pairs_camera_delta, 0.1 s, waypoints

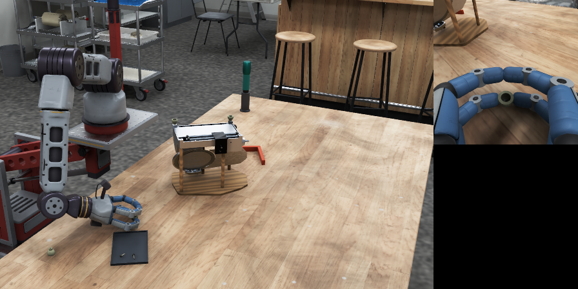R -226 202 1526, 88 16 44, 36 37 -86, 0, tips 18 -8 131, 18 4 131, -18 16 130, -18 -16 130. Base. Camera 825, 2 -92 -40

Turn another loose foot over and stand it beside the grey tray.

position x=+0 y=-1 z=+0 rotation rx=+0.2 ry=-0.1 rz=+0.3 thumb thumb_x=+0 thumb_y=+2 thumb_z=-1 index index_x=+0 index_y=-4 index_z=-2 middle middle_x=+0 middle_y=-3 middle_z=-1 ring ring_x=+0 ring_y=+3 ring_z=-1 | base forward=+0 left=+0 turn_left=+0.0
